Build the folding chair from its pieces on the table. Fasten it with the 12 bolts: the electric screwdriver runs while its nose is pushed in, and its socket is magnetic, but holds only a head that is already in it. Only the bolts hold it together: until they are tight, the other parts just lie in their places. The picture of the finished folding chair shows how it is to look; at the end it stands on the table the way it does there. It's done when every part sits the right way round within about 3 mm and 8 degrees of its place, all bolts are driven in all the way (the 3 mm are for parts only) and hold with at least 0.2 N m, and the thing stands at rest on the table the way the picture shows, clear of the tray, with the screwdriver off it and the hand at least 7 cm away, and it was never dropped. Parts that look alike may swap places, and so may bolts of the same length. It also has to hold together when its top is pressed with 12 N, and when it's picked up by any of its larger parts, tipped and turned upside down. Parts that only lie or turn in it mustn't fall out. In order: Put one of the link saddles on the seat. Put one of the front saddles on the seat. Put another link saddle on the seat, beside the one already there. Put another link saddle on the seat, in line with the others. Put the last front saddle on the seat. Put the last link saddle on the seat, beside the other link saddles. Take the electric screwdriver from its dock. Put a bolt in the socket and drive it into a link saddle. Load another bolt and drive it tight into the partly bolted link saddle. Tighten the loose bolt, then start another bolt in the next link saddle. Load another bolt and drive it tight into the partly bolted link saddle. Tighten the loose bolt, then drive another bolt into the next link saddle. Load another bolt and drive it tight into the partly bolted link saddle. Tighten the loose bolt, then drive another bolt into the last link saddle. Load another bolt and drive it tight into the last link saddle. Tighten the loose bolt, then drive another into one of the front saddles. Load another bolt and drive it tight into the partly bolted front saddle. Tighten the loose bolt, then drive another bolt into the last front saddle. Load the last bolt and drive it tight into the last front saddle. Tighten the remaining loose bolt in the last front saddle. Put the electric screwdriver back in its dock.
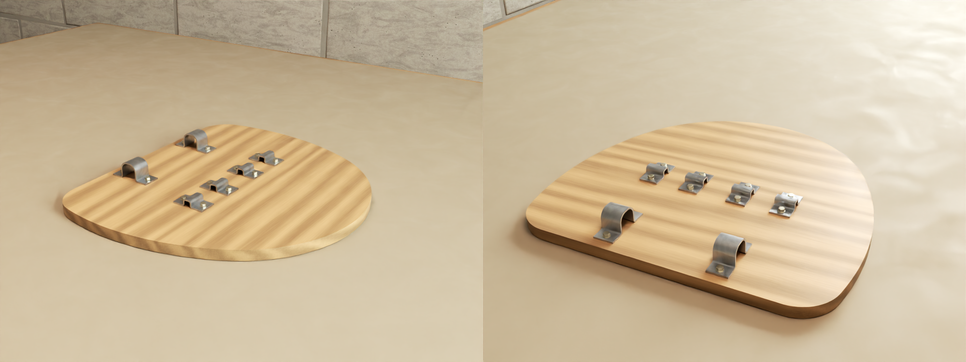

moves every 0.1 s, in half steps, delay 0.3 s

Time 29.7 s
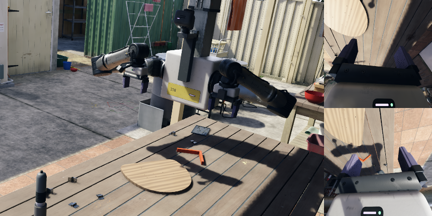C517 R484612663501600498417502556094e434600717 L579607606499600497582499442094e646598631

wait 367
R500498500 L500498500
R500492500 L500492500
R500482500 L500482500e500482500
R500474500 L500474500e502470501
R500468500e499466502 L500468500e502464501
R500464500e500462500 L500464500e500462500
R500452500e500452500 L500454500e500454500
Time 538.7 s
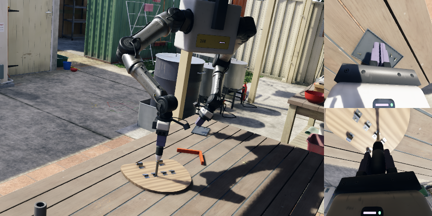C517 R518656616501600502490502400032e470567665 L579686784458590493485501599002e612596850

hold
hold
R499494502
R499460502e484474498
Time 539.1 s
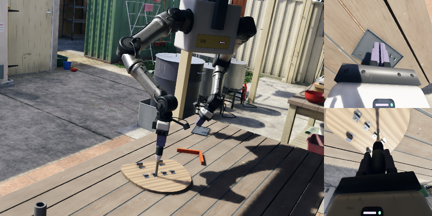C517 R518656616501600502490502400032e470567665 L579686784458590493485501599002e612596850

R497436500
R498438496
R498462496
R501484498
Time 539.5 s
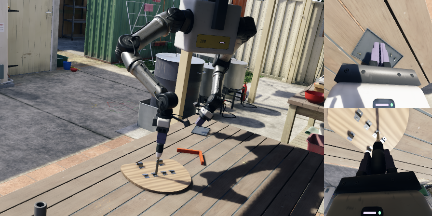C517 R518649616501600501490501400032e467563665 L579686784458590493485500599002e612596850

hold
hold
hold
hold
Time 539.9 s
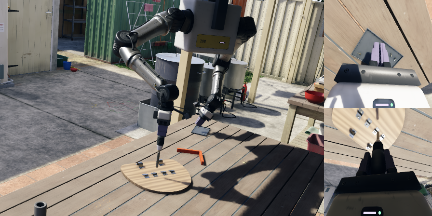C517 R518644616501600501490501400032e466561665 L579686784458590493485501599002e612596850

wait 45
L501500498500502500500
L503498490497508500500
L507494475494514501500
L515490454489526501500
L523488434483540502500
L529486416479552501500
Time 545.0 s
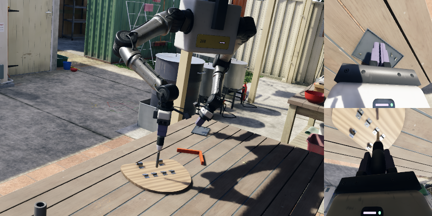C517 R518645616501600501490501400032e466561665 L580686783457590494489502599002e614598849

R503498500 L531486407476560505500
R510496507500502500500 L530488405474564505500
R524492518500504500500 L532492406472564507500
R542488537500506500500 L531494407471562508500
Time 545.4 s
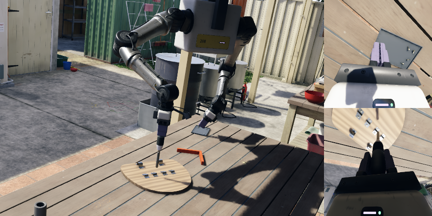C517 R518645616501600501490501400032e466561665 L585683769455589496520515597002e628609837

R558484552500510500500 L529494409471562508500
R571480565500512500500 L527494415468562508500
R580478574500514500500 L526492419468562508500
R583478576501514498500e527510485 L524492423467562510500
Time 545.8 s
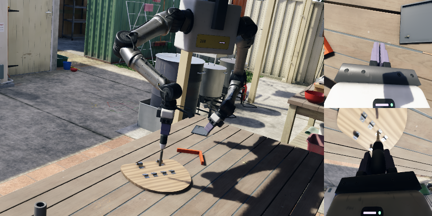C517 R524643622501600501486501401032e467561665 L592682749449586500560535572002e644618817

R581478572501514498500 L523492424467562510500
R581478569500514500500 L522490426467560513500
R582478570502514501500 L521488430466558514500
R582480573503514500500 L518490433465560513500
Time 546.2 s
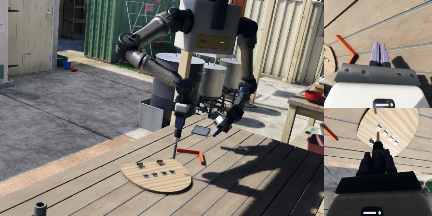C517 R541639637501600501476501403032e472564662 L599681733445583505581552528002e654621797

R578480572501514498500 L515490434465560513500
R577478571500514500500 L516488437465558516500
R579476571500514500500e573524483 L517490442464556518500
R582476570500512500500 L517492448461556518500
